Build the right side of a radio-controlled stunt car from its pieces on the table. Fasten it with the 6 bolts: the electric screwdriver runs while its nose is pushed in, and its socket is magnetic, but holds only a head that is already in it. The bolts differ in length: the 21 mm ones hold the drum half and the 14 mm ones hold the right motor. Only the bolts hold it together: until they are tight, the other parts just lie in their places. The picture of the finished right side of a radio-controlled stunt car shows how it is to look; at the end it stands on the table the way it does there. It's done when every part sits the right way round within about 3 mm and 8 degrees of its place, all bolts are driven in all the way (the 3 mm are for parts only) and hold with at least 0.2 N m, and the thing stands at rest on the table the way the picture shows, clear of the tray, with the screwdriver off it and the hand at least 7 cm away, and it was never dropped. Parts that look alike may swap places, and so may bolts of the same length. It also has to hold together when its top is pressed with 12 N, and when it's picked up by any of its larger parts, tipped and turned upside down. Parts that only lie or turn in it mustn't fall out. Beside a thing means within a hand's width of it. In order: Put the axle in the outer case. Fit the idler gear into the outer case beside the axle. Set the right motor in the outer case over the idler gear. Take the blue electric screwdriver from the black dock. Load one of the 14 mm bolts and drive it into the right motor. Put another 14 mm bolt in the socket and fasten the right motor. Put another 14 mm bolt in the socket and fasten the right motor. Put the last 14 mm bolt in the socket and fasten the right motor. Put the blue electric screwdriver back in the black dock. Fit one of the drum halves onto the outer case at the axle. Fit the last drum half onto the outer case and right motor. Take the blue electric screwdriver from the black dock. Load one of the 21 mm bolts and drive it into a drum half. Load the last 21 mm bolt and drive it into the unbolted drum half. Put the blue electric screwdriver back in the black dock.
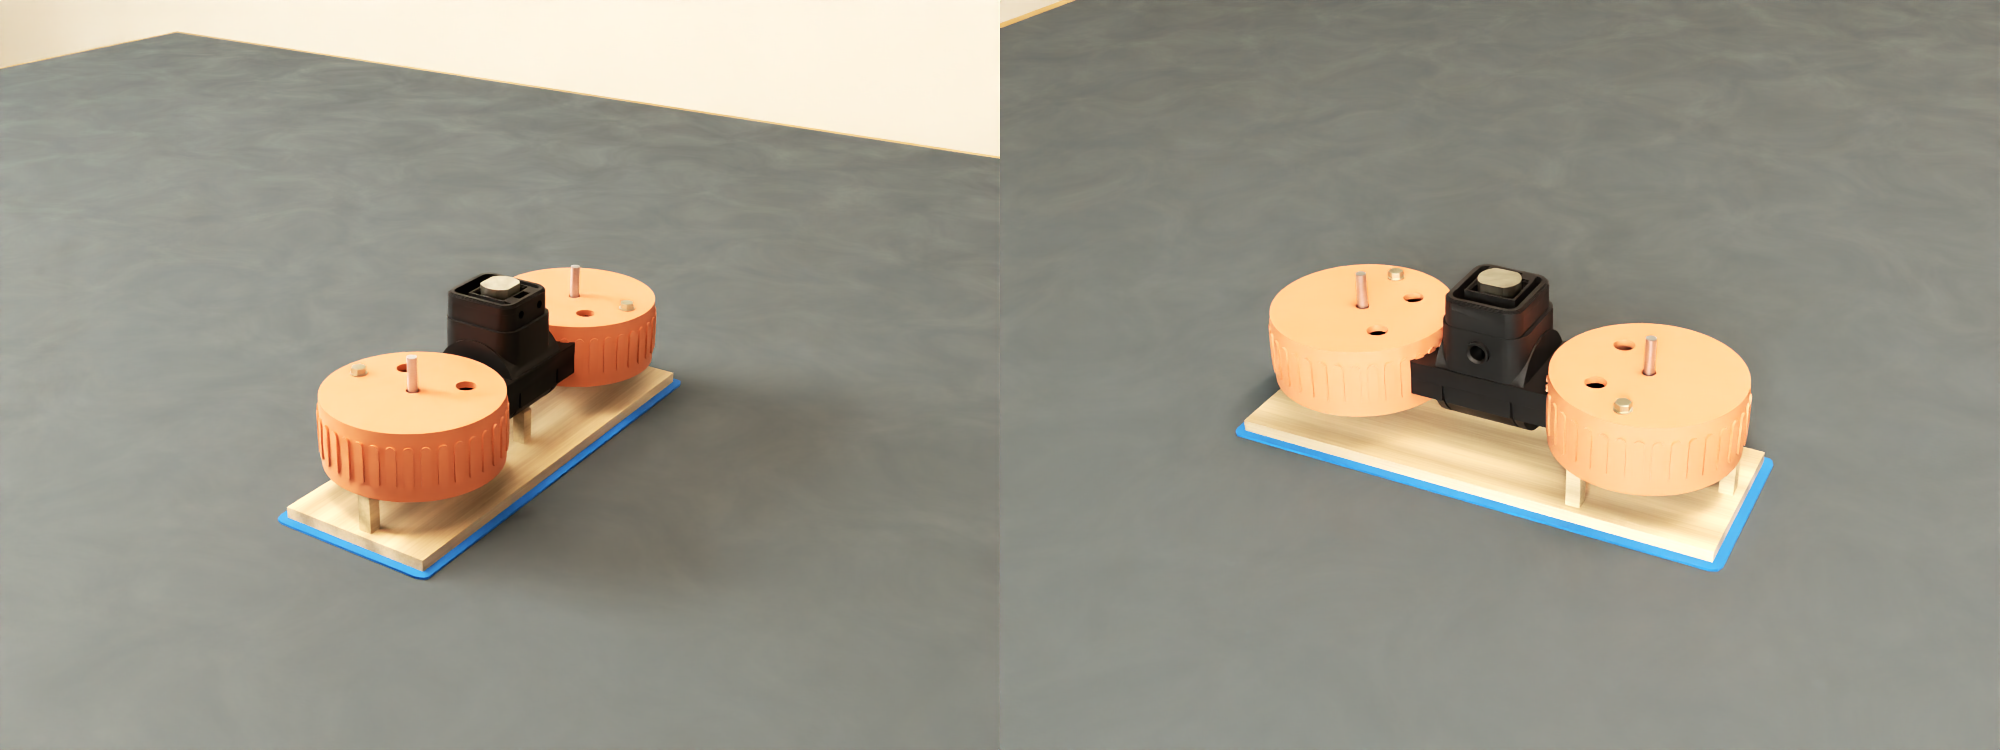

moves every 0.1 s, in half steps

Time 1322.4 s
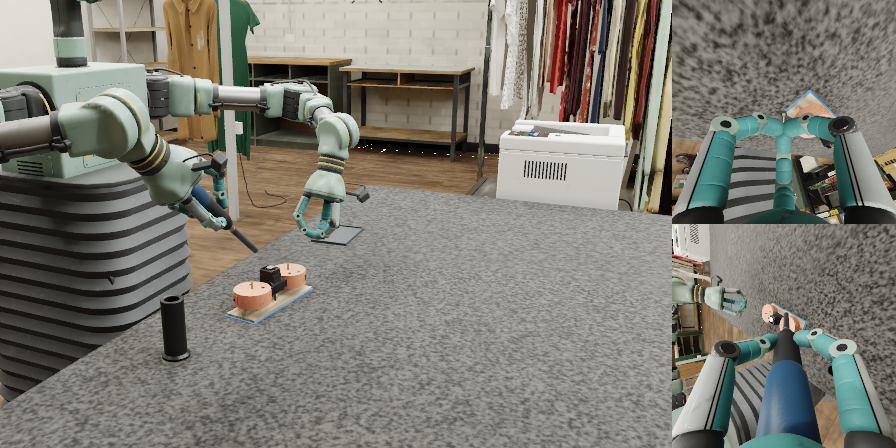C517 R452570507543568559446572456022t500484646i519510646m484510646e357538465 L488612598478593471565492424000t500507633i507495633m494496633e475547680

L471482407467592476500
L473480406465592474500
L473480404465590474500
L473482404465590472500
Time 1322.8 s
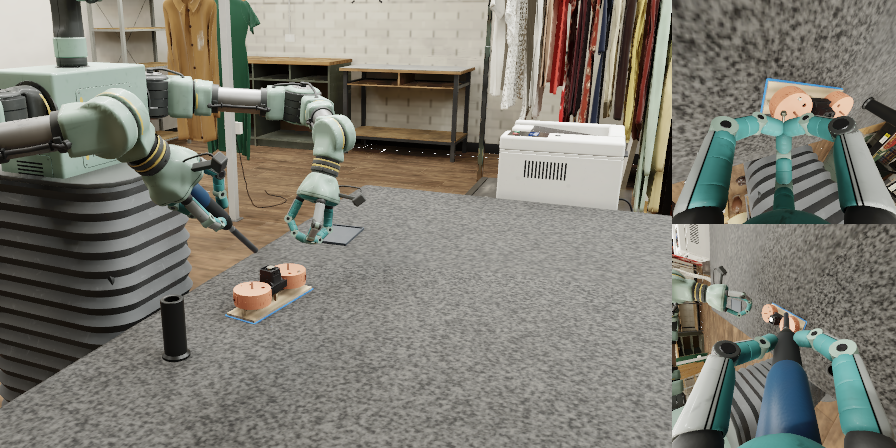C517 R452570507543568559446572456022t500484646i519510646m484510646e357538465 L485610585475591467526473407000t500507633i507495633m494496633e477548670

L473484404462590470500
L473486404462588468500
L473484406460588468500
L473482406460586466500
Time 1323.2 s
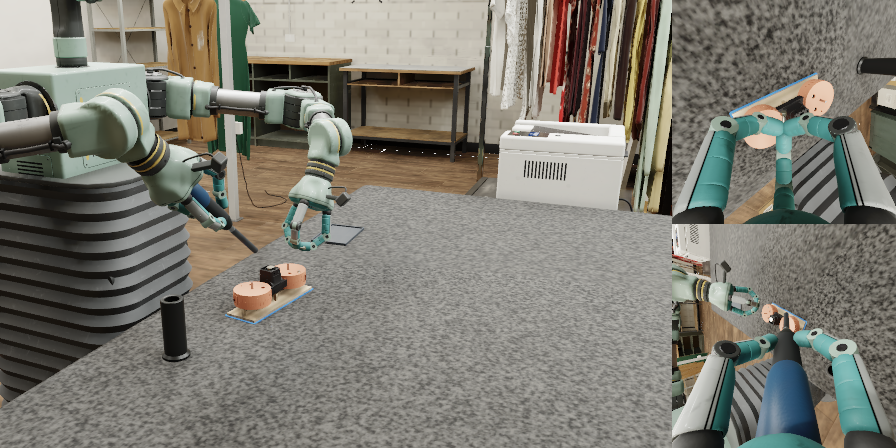C517 R452570506543568559446572456022t500484646i519510646m484510646e357538465 L480607568472588462471454416000t500507633i507495633m494496633e478549659

L472482409460586466500
L472482409458586465500
L473482408458586463500
L473482408458584463500
